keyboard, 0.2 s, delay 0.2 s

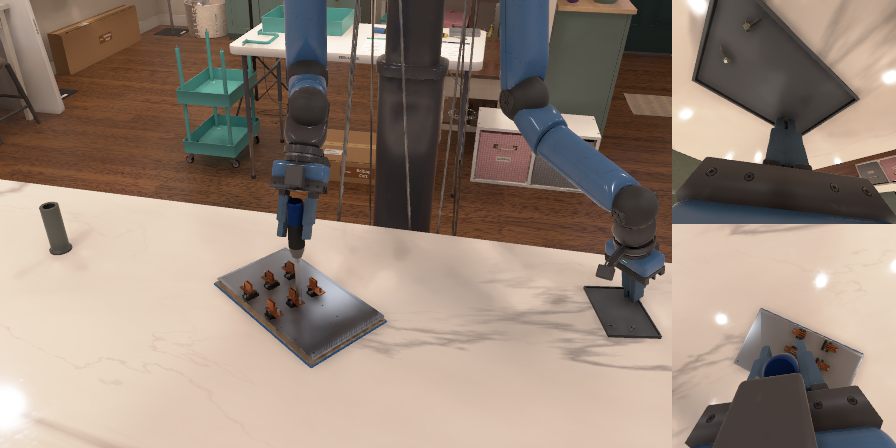R -74 568 909, -11 85 -51, -97 2 24, 35. L 587 728 940, 29 95 13, -43 1 90, 2. Camera 747, 0 52 85, 100 0 0

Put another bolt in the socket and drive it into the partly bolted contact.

R> d1 s1 x35 L> z3
